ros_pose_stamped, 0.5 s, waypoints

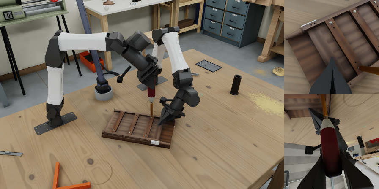R 334 81 214, 42 57 -70, -81 59 -1, 35. L 400 78 38, 0 -59 -80, -100 0 -1, 0. Camera 1027 -464 782, -67 47 -58, 59 81 -2
right_pose: {position: {x: 0.3339, y: 0.0814, z: 0.2137}, orientation: {x: -0.421, y: 0.821, z: 0.173, w: 0.344}}
right_gripper: {position: 0.0350}
left_pose: {position: {x: 0.3995, y: 0.0780, z: 0.0375}, orientation: {x: 0.670, y: -0.673, z: 0.223, w: 0.220}}
left_gripper: {position: 0.0000}

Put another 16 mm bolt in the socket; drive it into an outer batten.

right_pose: {position: {x: 0.3340, y: 0.0817, z: 0.2147}, orientation: {x: -0.421, y: 0.821, z: 0.173, w: 0.345}}
right_gripper: {position: 0.0302}
left_pose: {position: {x: 0.4000, y: 0.0777, z: 0.0381}, orientation: {x: 0.669, y: -0.674, z: 0.223, w: 0.219}}
